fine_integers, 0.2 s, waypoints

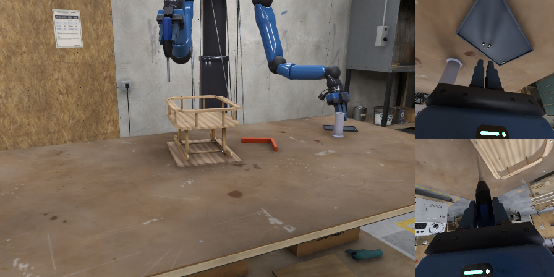R 648 -380 412, 57 -23 -79, 39 92 1, 36. L 558 442 58, 41 7 -91, -16 99 1, 10. Base. Camera 1982 -561 406, -94 23 -26, 24 97 0
64832,-37992,41168,4926,24377,-1614,3634,55793,44188,5815,-2193,27097,589,1000,0,0,0

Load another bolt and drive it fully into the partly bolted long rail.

64811,-37919,41332,5016,24312,-1666,30,55194,43491,4150,-2424,26973,557,1000,1,-11,-10
